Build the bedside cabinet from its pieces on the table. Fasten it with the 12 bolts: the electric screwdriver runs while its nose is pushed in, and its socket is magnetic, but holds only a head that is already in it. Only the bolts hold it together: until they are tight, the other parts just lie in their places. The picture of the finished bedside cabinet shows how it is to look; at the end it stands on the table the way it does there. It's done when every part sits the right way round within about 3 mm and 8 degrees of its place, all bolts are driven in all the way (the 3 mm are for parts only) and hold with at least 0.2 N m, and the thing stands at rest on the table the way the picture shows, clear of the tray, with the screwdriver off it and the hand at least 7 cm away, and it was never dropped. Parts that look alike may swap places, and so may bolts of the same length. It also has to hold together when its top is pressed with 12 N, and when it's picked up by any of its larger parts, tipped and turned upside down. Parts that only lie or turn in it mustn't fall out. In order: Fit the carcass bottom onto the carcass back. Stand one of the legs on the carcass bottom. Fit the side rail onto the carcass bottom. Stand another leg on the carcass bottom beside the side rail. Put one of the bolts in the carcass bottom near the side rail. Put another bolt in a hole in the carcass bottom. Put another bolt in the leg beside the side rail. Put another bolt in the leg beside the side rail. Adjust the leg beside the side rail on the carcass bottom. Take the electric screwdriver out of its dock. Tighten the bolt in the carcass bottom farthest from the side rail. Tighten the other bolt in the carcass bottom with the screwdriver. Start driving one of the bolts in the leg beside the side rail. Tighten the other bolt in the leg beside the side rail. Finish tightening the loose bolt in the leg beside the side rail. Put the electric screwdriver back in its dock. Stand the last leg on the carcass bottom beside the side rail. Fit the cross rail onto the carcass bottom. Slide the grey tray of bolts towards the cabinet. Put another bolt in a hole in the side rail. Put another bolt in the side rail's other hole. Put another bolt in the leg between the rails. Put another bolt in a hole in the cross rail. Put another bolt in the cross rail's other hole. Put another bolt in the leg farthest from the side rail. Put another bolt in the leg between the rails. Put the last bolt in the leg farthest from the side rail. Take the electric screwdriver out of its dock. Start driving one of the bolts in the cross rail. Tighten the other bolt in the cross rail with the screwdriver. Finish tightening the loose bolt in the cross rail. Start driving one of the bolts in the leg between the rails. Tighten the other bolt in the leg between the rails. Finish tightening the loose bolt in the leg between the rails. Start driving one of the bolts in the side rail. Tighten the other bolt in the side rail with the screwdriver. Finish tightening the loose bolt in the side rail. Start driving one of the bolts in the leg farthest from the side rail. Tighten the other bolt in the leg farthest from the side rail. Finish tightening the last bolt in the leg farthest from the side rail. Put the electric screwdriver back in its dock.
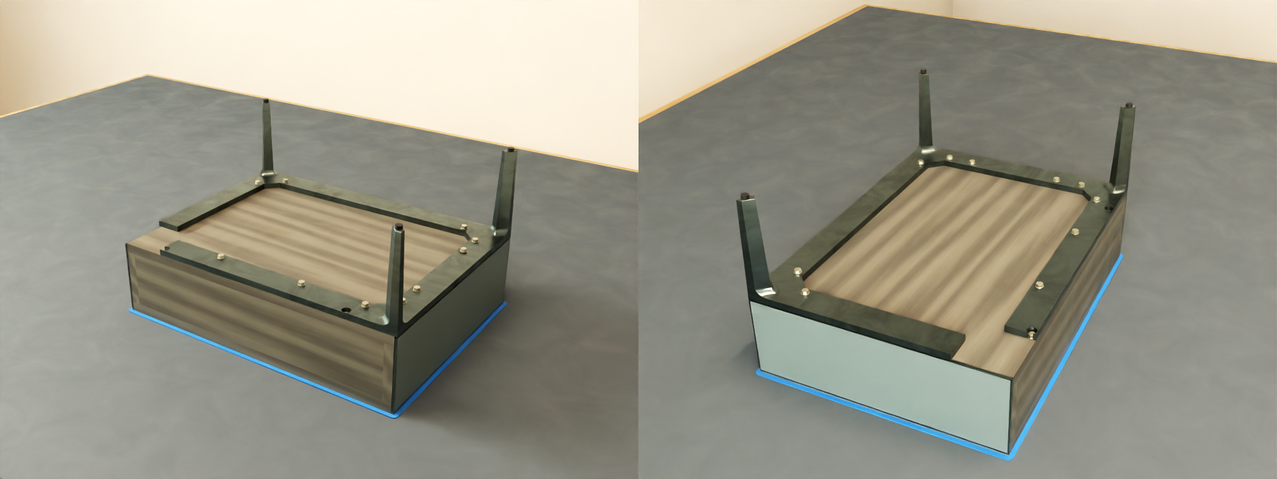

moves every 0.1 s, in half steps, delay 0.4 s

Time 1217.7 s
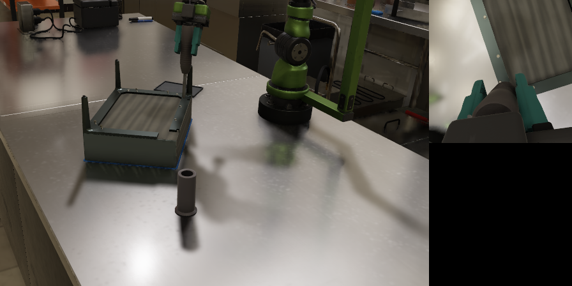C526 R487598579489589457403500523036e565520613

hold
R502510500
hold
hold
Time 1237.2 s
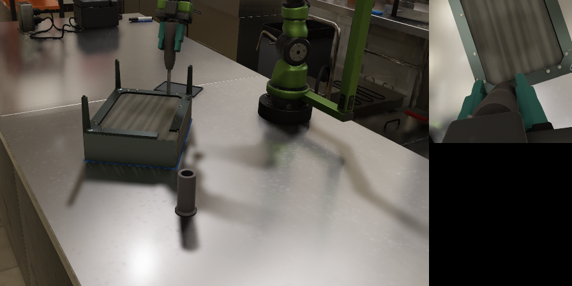C526 R475598585490590457403500523036e554521610

hold
hold
hold
R500510500
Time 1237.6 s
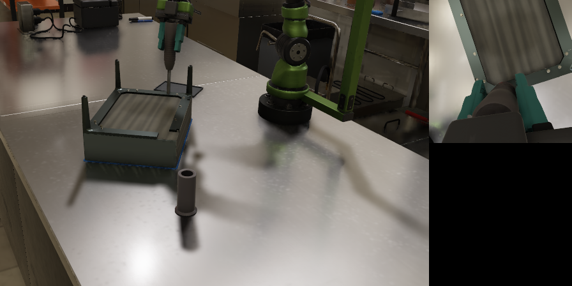C526 R475598585490590457403500523036e554521610

hold
hold
hold
hold
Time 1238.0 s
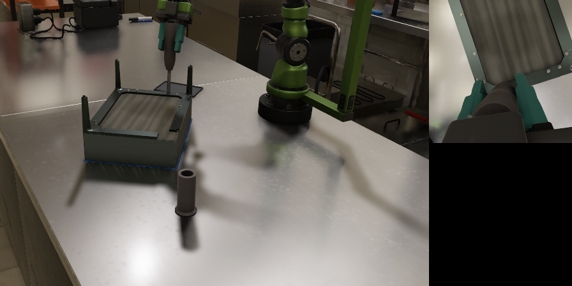C526 R475598585489590457403500523036e554521610

R502510500
hold
hold
hold
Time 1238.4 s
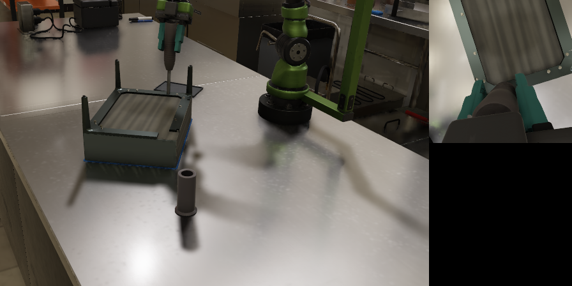C526 R475598585490590457403500522036e554521610

hold
hold
hold
hold
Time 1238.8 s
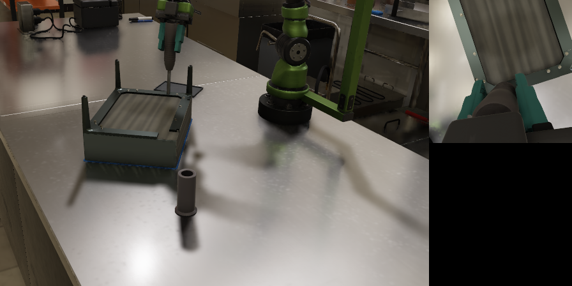C526 R475598585489590457403500523036e554521610

hold
hold
hold
hold
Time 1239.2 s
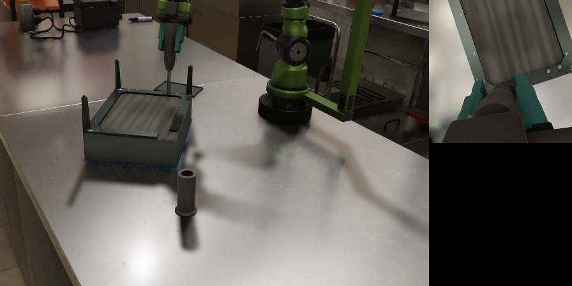C526 R475598585489590457403500523036e554521610

hold
hold
hold
R500506500
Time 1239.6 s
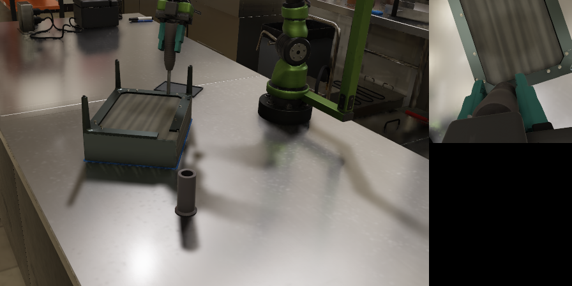C526 R475598585489590457403500523036e554521610

R500500500
R500490500
R500482500
R498474500
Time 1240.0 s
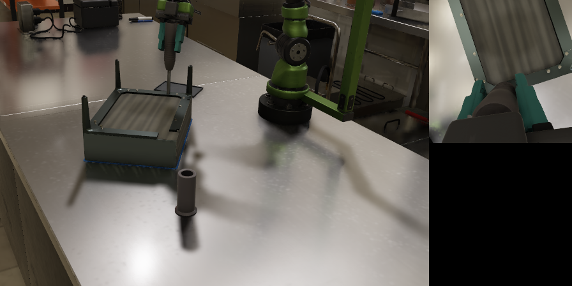C526 R475598585489590457403500523036e554521610

R492468501
R478474500
R461486504
R440496507
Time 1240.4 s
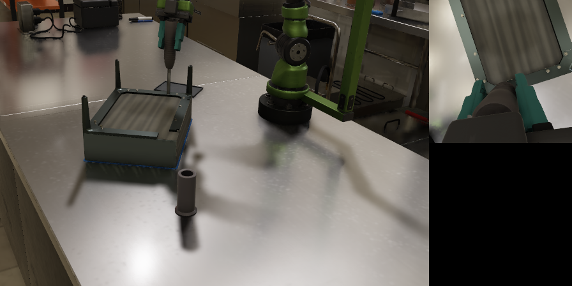C526 R475596585490590457403500523036e555521611

R428504507
R426506506
R436504506
R455502505
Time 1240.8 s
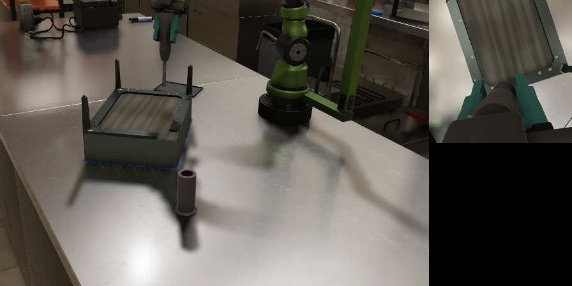C526 R470591586490590457403500523036e551522610

R473500502
R488498502
hold
R500498500
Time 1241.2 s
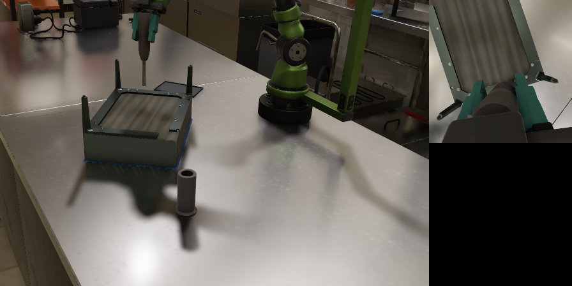C526 R455593587490590457403500523036e537526608

hold
hold
hold
hold
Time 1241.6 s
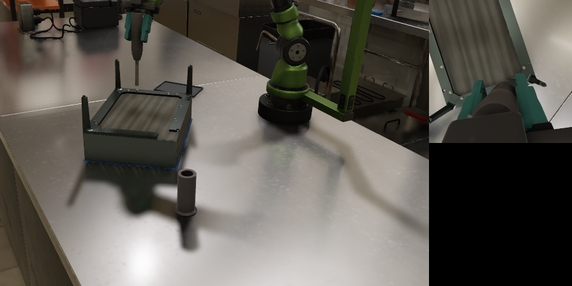C526 R451593587490590457403500523036e534527607

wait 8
R500502500
R502506500
R502508500
R500506500
R500506500
R500506500
R500506500
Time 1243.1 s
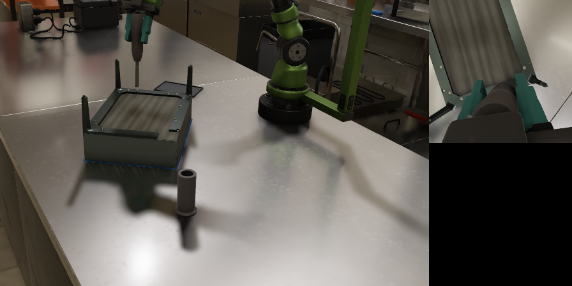C526 R452594587490590457403500523036e534527607

R500506500
R502506500
R502506500
R500506500
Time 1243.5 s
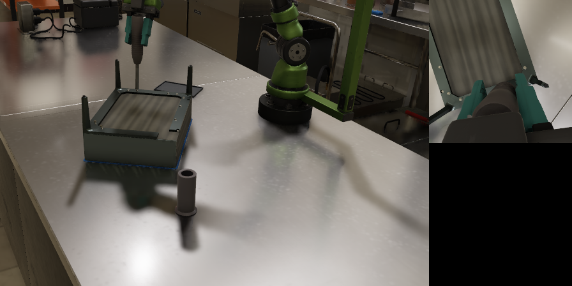C526 R452595587490590457403500523036e533527607

R500510500
R500510500
hold
R500508500
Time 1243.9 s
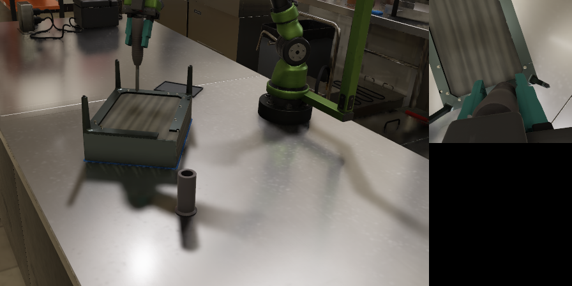C526 R452596587489590458403499523036e534527607

hold
hold
hold
Re497500516
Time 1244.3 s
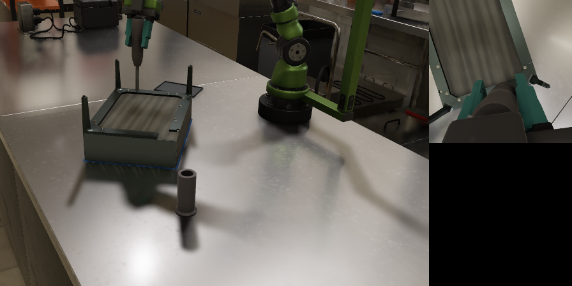C526 R452597587489590457403499523036e533528607

hold
hold
R500510500
hold
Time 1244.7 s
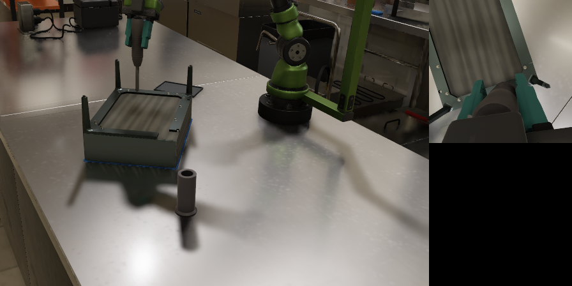C526 R452597587490590457403500523036e533528607

R500510500
R500512500
hold
hold
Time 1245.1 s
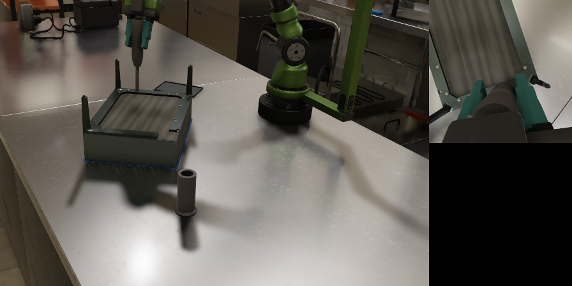C526 R452597587489590457403500523036e533528609

R500512500
hold
hold
hold
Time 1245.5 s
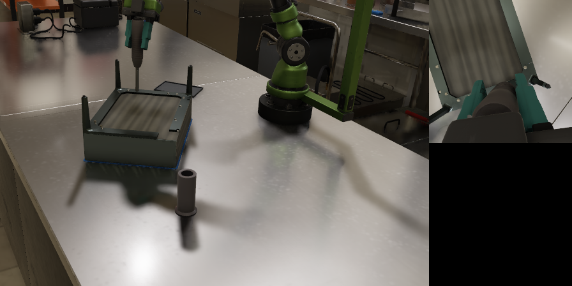C526 R452598587489590457403500523036e533528609

R500512500
hold
R502514500
hold
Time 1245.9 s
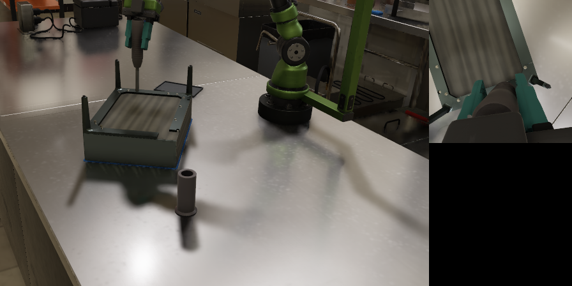C526 R452598587490590457403500523036e533528609

hold
R500512500
hold
R500514500
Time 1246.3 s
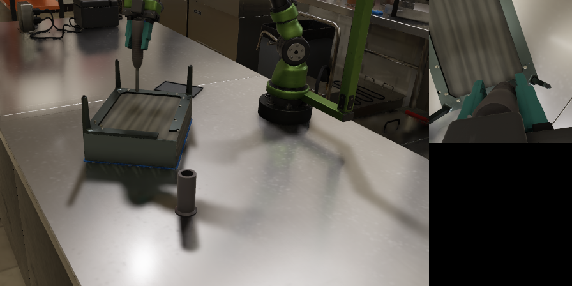C526 R452598587489590457403499523036e533528609

hold
hold
hold
R500512500
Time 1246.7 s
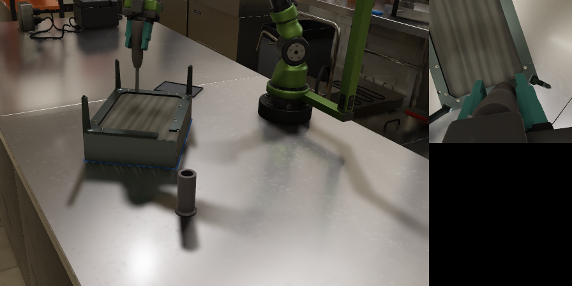C526 R452598587489590457403499523036e533528609

hold
hold
R500514500
hold
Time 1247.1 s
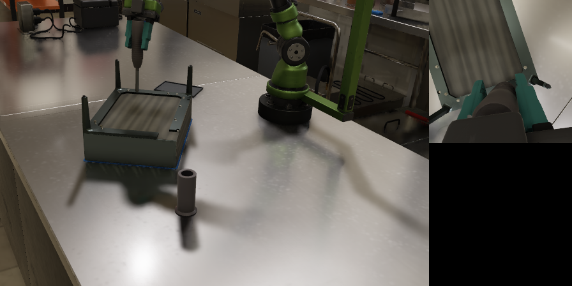C526 R452598587489590457403499523036e533528609

hold
hold
hold
hold
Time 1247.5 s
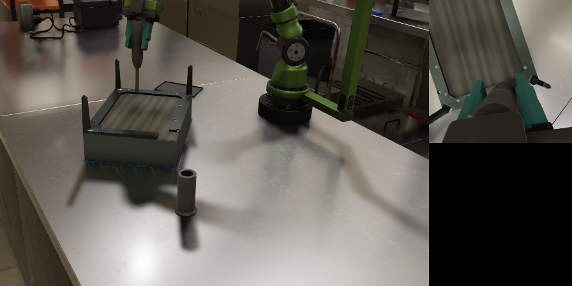C526 R452598587489590457403500523036e533528609

Re497502516
hold
hold
hold
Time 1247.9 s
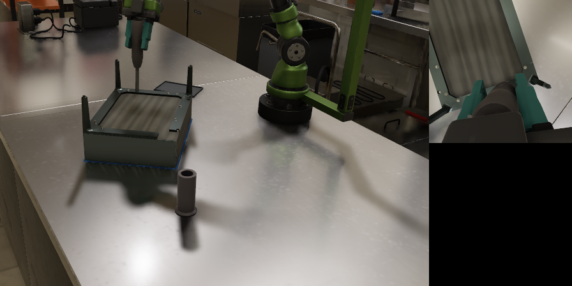C526 R452598587489590457403500523036e533528609

hold
hold
hold
hold
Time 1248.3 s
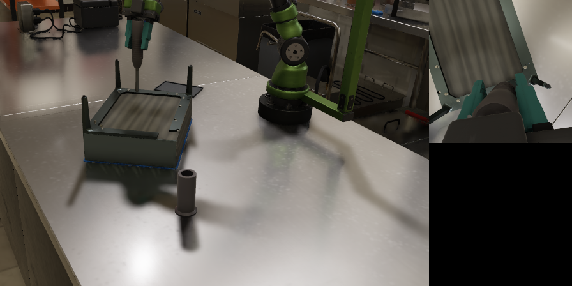C526 R452598587489590457403500523036e533528611

hold
hold
hold
hold
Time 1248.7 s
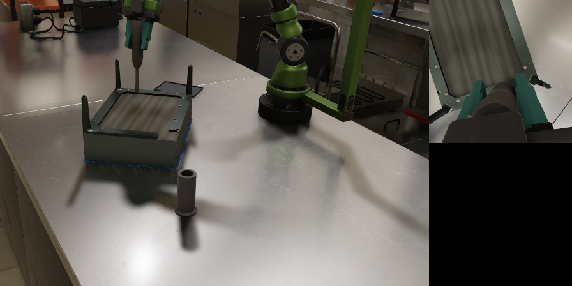C526 R452598587489590457403500523036e533528611

hold
hold
R500510500
R500506500
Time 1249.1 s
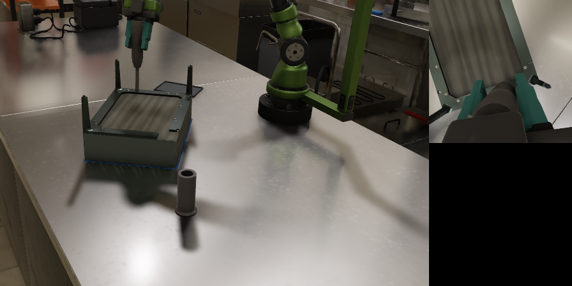C526 R452598587489590457403500523036e533528611

R500496500
R500482498
R501476496
R499466492
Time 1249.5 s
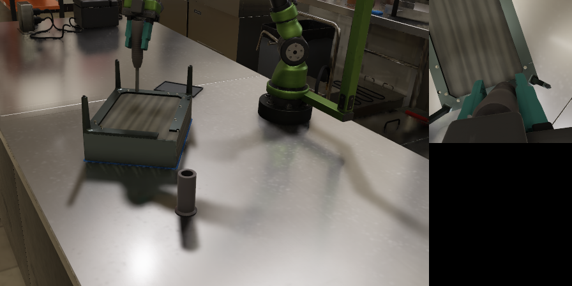C526 R452598587489590457403500523036e533528611

R493474479
R484482459
R479492440
R479498428
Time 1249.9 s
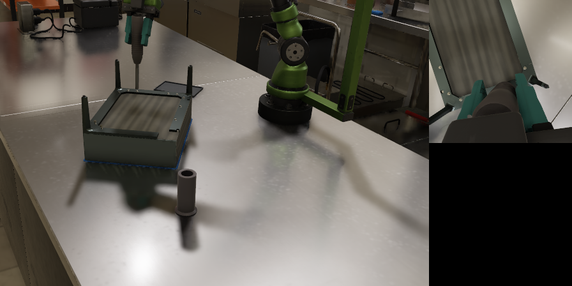C526 R452594587490590458403500523036e534527611

R478500424500500498500
R476500421
R477498419
R474498421
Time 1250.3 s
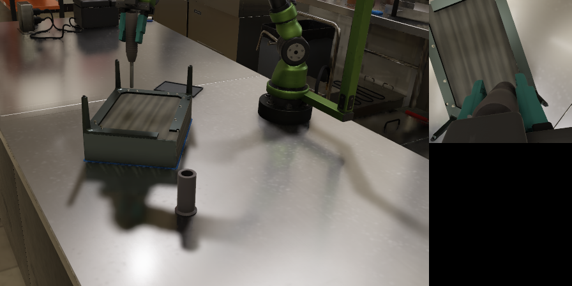C526 R448591577490590458403500523036e531528609

R474498423
R476500421
R476502421500500500500
R474502421
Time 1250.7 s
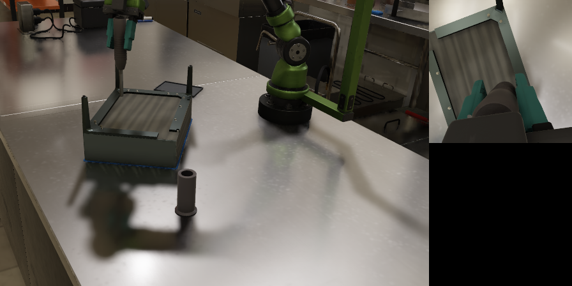C526 R443592559491590458403501523036e525533603

R474502423498500500500
R478500425
R481500442
R486500461500500500500
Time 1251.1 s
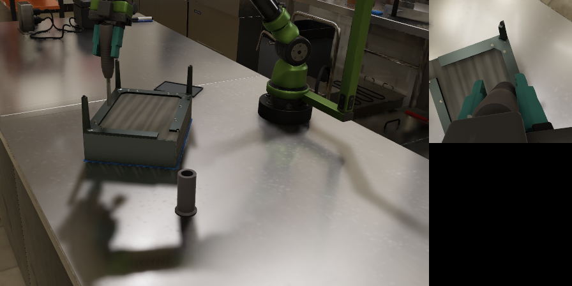C526 R439592544491590458403501523036e517540595

R493498479
hold
hold
hold
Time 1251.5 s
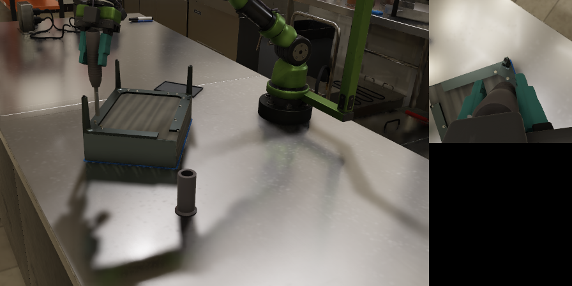C526 R434593528492590458403502523036e509551586

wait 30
R500504500
R498508500
R498508500
R500508502
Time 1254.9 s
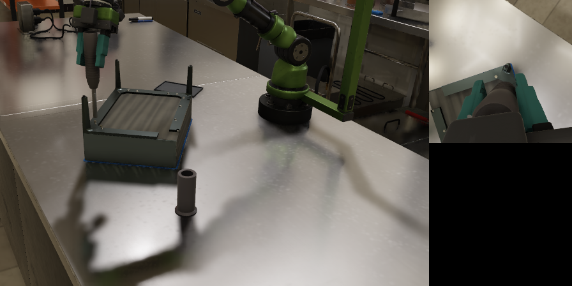C526 R434593526492590458403502523036e507555584

R500508502
R500506500
R502508500
R502508500
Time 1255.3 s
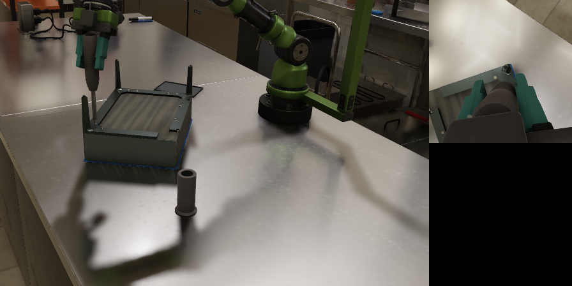C526 R433594526492590457403502523036e507555584

R500510500
R500512500
R500512500
R500512500
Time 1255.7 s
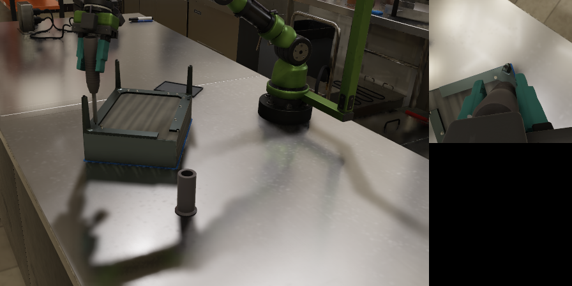C526 R434596526492590457403502523036e508554584

hold
R500512500
hold
R500512500
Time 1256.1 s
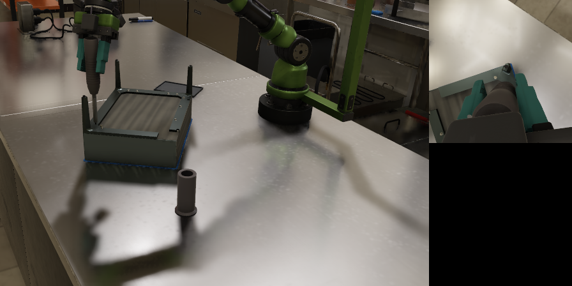C526 R434596526492590457403502523036e508553584

hold
hold
hold
hold
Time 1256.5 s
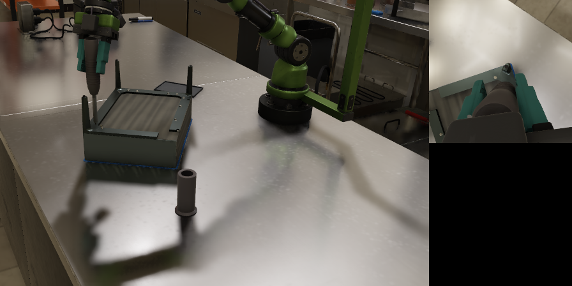C526 R434597526492590457403502523036e508553585

R498512500
hold
R500514500
hold
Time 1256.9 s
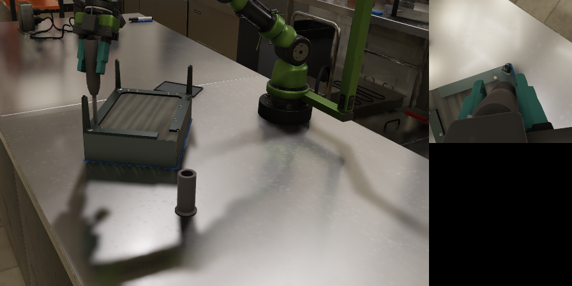C526 R434597526492590457403502523036e508553585

hold
hold
hold
hold
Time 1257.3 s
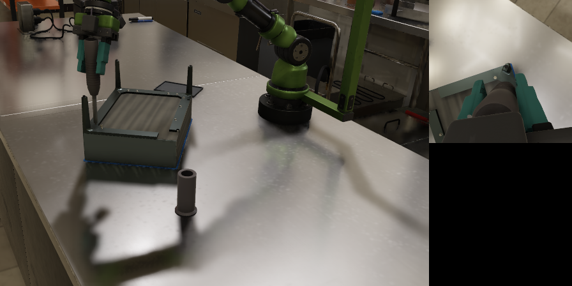C526 R434597526492590457403502523036e508553584

hold
hold
hold
R498508500
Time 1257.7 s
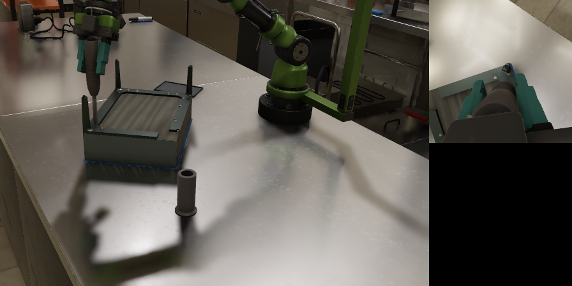C526 R434597526492590457403502523036e508553585

R498502500
R500492500
R500480498
R503472494
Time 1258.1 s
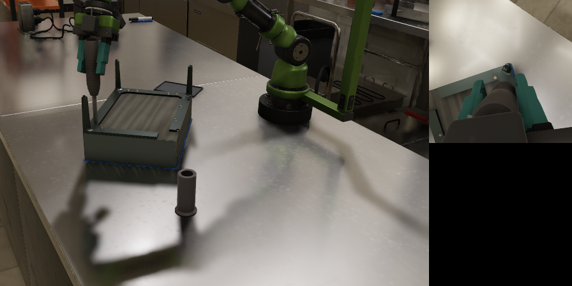C526 R434597526492590457403502523036e508553585

R508474491
R515486482
R521494473
R520500475
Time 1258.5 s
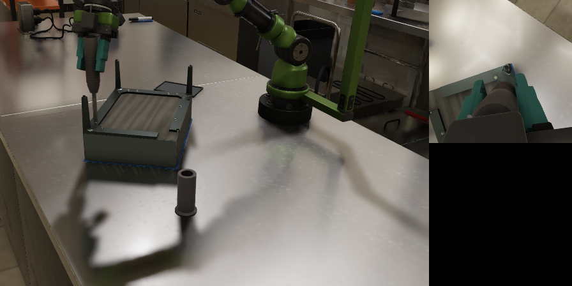C526 R434594526492590457403502523036e508554584

R515502482
R510502489
hold
hold
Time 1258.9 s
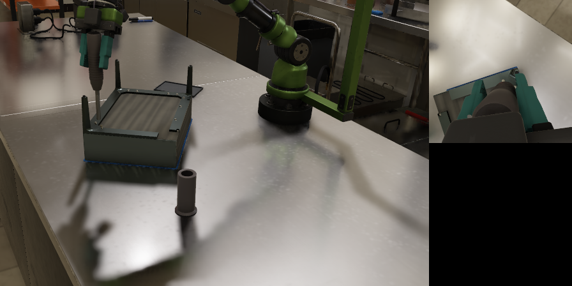C526 R437592522492590458403502523036e509553582

hold
hold
hold
hold
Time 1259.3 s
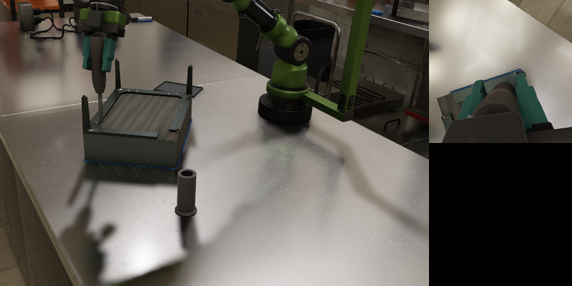C526 R439593520492590457403502523036e511552582

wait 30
R500502502
R500508502
R500508502
R500508500
R500506500
R500506500
R500508500
